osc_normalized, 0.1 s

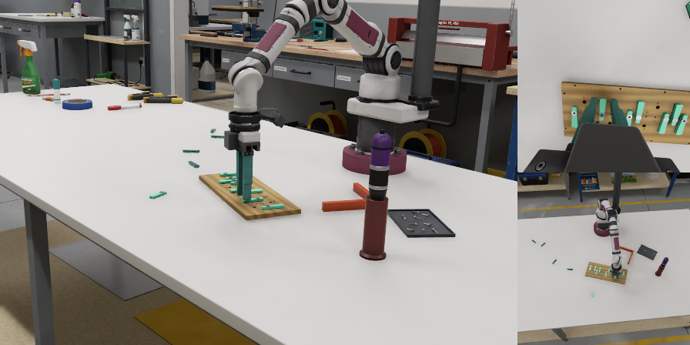R 494 39 795, 0 1 -100, -34 -94 -1, 24. Camera 1346 1030 1213, -64 -71 -27, -75 66 2

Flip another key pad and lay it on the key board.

[-0.019, -0.061, 0.056, -0.001, -0.009, -0.074, 0.40]
